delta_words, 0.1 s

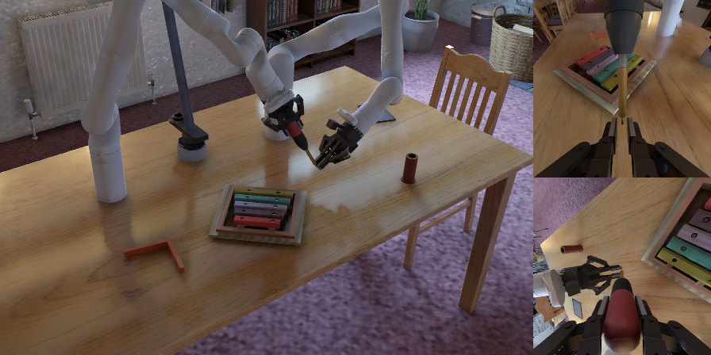R 88 877 1607, 44 87 23, -82 49 -29, 35. L 190 1030 1661, -70 61 -38, -48 0 88, 14. Camera 1126, 1 55 84, 100 -2 0

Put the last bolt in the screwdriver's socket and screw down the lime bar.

R left 1 up 2 near 1 tipaway 0 close 35 L down 1 tipaway 0 open 3
